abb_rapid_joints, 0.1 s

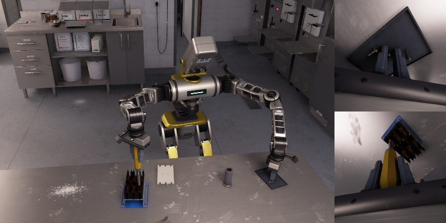R joints 104 44 -81 45 -96 111 52, 540 -434 1030, 0 0 -100, -78 -63 0, 30. L joints 93 31 -119 60 -73 68 69, 566 260 775, 0 0 -100, 69 -72 0, 13. Torso joints 327. Base. Camera 1615 -610 1864, -84 24 -49, 28 96 0
T_ROB_R: MoveAbsJ [104.3,44.4,-81.1,45.4,-96.4,110.6,51.6], vmax, fine, tool0;
T_ROB_R: g_MoveTo 29.8;
T_ROB_L: MoveAbsJ [93.4,30.7,-119.3,60.4,-73.0,68.1,69.2], vmax, fine, tool0;
T_ROB_L: g_MoveTo 12.6;
Set_torso [326.9];
Set_base [0.0,0.0,0.0];

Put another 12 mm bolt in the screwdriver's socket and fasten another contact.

T_ROB_R: MoveAbsJ [104.4,44.4,-81.0,45.3,-96.3,110.8,51.5], vmax, fine, tool0;
T_ROB_R: g_MoveTo 0.0;
T_ROB_L: MoveAbsJ [94.4,31.0,-119.4,61.6,-73.0,68.5,72.1], vmax, fine, tool0;
T_ROB_L: g_MoveTo 12.3;
